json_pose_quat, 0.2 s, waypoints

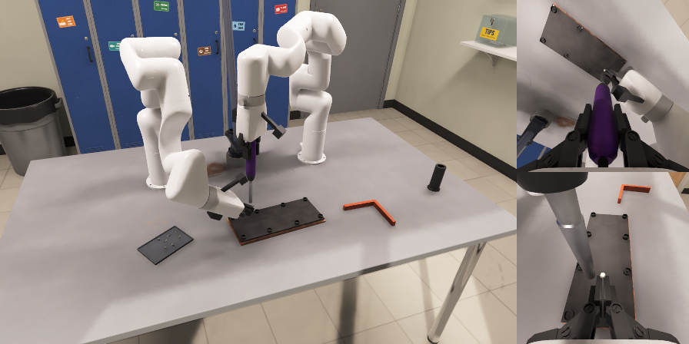R 439 -96 90, -15 80 -58, 98 18 0, 2. L 422 -75 299, 0 0 -100, 64 -76 0, 30. Camera 1318 -363 816, -80 28 -54, 32 95 2
{"right": {"position": [0.439, -0.096, 0.090], "rotation": [0.353, -0.568, -0.683, -0.294], "gripper": 0.002}, "left": {"position": [0.422, -0.075, 0.299], "rotation": [0.002, -0.939, -0.343, 0.001], "gripper": 0.030}}

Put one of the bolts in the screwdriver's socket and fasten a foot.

{"right": {"position": [0.426, -0.099, 0.091], "rotation": [0.347, -0.579, -0.674, -0.300], "gripper": 0.000}, "left": {"position": [0.421, -0.075, 0.300], "gripper": 0.000}}
